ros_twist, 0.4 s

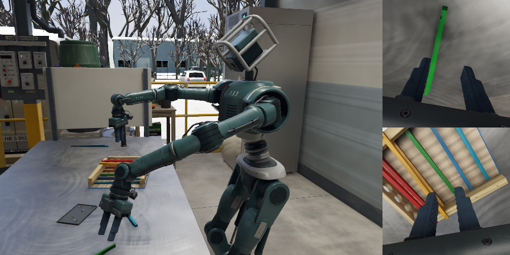R 613 -301 990, 1 0 -100, 54 84 1, 24. L 646 322 838, 34 26 -90, -62 79 0, 42. Base. Camera 564 1173 1387, -22 -95 -22, -97 22 1

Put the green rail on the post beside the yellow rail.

right_twist: {linear: {x: 0.000, y: 0.000, z: 0.000}, angular: {x: 0.00, y: 0.00, z: 0.00}}
right_gripper: {position: 0.024}
left_twist: {linear: {x: 0.018, y: -0.022, z: -0.021}, angular: {x: 0.00, y: 0.00, z: -0.02}}
left_gripper: {position: 0.042}
cmd_vel: {linear: {x: 0.000, y: 0.000}, angular: {z: 0.000}}
